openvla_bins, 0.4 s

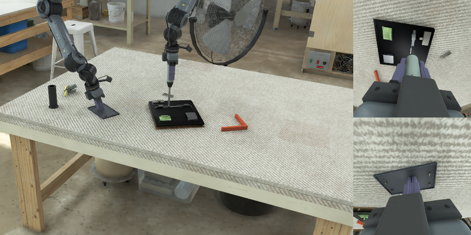R -381 -48 2013, 17 78 60, -63 -38 68, 2. L -28 -205 1968, -5 89 44, -15 -45 88, 35. Base. Camera 1663, 6 -89 -45

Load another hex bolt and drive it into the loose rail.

128 128 128 128 128 128 0 128 129 129 128 128 128 1 128 128 128
